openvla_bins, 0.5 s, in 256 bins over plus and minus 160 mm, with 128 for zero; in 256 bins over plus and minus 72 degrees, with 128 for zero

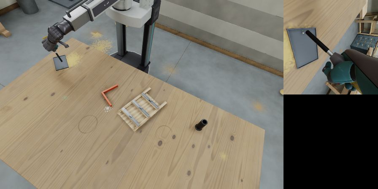R -658 -360 1137, -24 -31 92, -77 64 1, 0, tips 36 64 103, 19 31 74, 6 29 74, -9 26 68, -20 28 67. Base. Camera 943, 7 -54 -84

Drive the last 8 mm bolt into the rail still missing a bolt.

127 132 187 107 179 139 0 128 128 128 128 128 128 128 127 129 128 128 128 128 128 128 128 128 128
